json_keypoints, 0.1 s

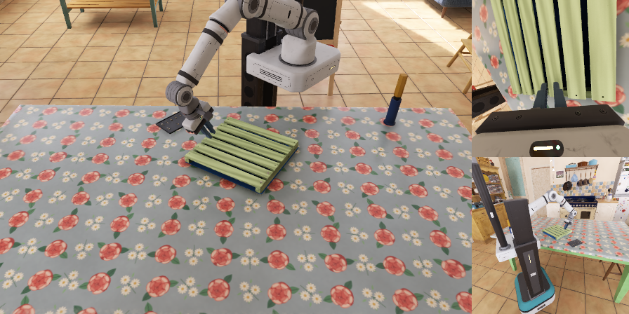R 100 -565 843, 11 45 -88, 14 -89 -44, 12. Base. Camera 957 -1316 1672, -54 55 -64, 72 69 0
{"arm": {"points": [87.2, -619.2, 949.0, 97.7, -550.5, 849.9, 102.1, -579.0, 835.8]}, "base": [0.0, 0.0, 0.000]}

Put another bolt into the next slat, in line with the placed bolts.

{"arm": {"points": [16.0, -619.6, 941.3, 46.4, -551.6, 845.8, 51.6, -580.2, 832.5]}, "base": [0.1, -0.1, 0.001]}
